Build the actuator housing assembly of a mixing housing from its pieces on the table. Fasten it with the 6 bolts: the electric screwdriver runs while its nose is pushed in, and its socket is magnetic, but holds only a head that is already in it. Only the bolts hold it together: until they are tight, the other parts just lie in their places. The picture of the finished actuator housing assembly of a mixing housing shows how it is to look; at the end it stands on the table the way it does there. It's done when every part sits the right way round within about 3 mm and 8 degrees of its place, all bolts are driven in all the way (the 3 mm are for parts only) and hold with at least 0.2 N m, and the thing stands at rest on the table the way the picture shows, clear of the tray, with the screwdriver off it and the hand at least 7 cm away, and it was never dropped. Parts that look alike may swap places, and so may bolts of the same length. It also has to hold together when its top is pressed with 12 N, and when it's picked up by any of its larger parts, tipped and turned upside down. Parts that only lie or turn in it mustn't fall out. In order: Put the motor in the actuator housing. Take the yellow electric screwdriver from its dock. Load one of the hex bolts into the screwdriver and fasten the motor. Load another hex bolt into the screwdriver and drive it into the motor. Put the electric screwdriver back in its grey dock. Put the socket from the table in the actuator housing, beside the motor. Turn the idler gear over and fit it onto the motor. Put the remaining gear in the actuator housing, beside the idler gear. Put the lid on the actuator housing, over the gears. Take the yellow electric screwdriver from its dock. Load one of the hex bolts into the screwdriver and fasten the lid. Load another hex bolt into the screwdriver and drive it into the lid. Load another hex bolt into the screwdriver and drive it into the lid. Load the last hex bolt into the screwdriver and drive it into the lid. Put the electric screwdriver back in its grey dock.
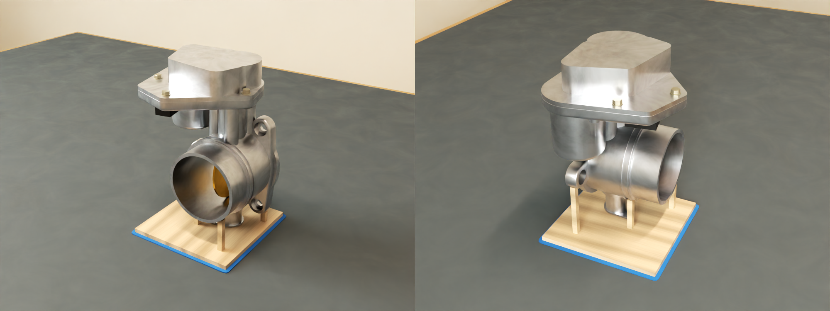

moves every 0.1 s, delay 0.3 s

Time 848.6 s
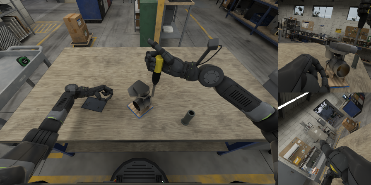C551 R496553333405500468468501595000t565595580i522549576m505547577r488546577l471551577e610582284 L457631351581544461444536425000t519460606i519446607m506455563r490457556l478458551e406607278 E500550

R446481508501492499500 L506487496482488482500
R445481509500491499500r500499497l500499499 L506486496482488482500
R445482509500491499500 L504487497482488482500
R447482509500492499500 L503488497482489482500
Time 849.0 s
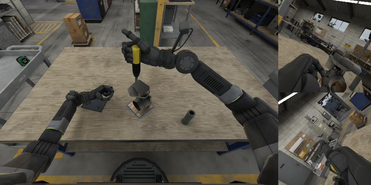C551 R476546336410500457457501590000t565595580i522549576m505547577r488546577l471551577e592580300 L461624350594514469467526409000t518459606i519446607m506455563r490457556l478458551e407613267 E500550

R452484507501493499500i500499496e450485521 L501490497484490483500
R460487506501494499500r500500496l500499499e459483516 L501491497487492486500i501504498
R470490505500496499500 L501493497490494489500
R480493503500497499500 L501495498494496493500
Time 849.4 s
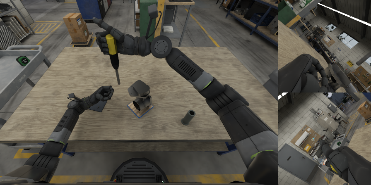C551 R458540339414501448448502586000t565595580i522549576m505547577r488545577l471550577e576578308 L462619350598488482483511402000t518459606i519446607m506455563r490457556l478458551e409617260 E500550

hold
L501498499499499499500
R502498499501501500500
hold
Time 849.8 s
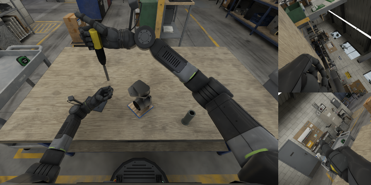C551 R447538341418501443443502582000t565595580i522549576m505547576r488545576l471550576e561573313 L462617350596474491491501400000t518459606i520446607m506455563r490457556l478458551e411620253 E500550

hold
hold
hold
R501498499
